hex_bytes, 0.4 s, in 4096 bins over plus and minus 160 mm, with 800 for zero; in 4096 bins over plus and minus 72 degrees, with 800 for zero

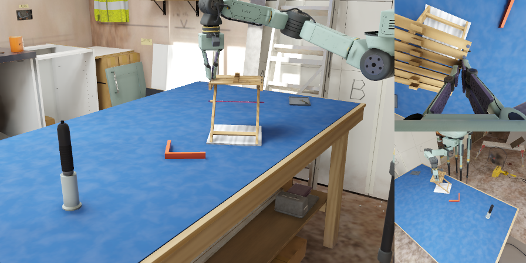R 48 304 1571, 0 100 2, -98 1 -19, 6. Base. Camera 529, 0 32 95, 100 1 0

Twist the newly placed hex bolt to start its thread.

8057DB801810803B8DFFF800800800
